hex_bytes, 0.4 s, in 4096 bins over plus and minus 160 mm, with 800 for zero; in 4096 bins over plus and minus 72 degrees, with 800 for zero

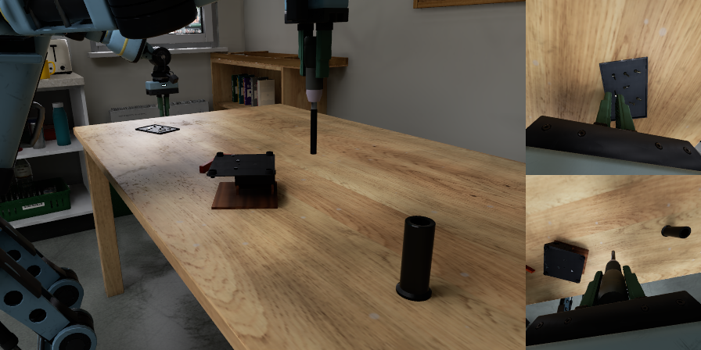R 84 65 755, 0 100 0, 49 0 -87, 35. L -380 293 1674, 0 100 0, -86 0 -52, 9. Base. Camera 356, -1 31 95, 100 2 0

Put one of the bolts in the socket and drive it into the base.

800800800800800800FFF8AD8118C27FF7FC4EDE9D800800800
